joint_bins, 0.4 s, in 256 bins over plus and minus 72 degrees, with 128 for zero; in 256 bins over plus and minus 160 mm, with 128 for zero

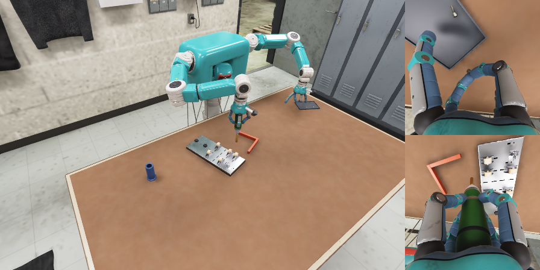R joints 73 58 -54 97 -87 99 7, 479 -251 217, -4 6 -100, -69 -72 -2, 28, tips 0 -21 121, 22 0 122, 0 20 123, -19 0 122. L joints 54 82 -72 103 -91 65 2, 412 425 38, -1 -7 -100, 86 -52 3, 0, tips 0 5 111, 75 0 122, 0 -6 111, -76 0 122. Torso joints 412. Base. Camera 1071 -954 895, -60 48 -65, 63 78 0

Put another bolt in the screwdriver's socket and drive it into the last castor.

126 120 134 122 142 119 167 26 128 128 128 128 128 128 128 128 128 128 128 128 126 124 134 141 131 119 69 0 128 128 128 128 128 128 128 128 128 128 128 128 127 128 128 128
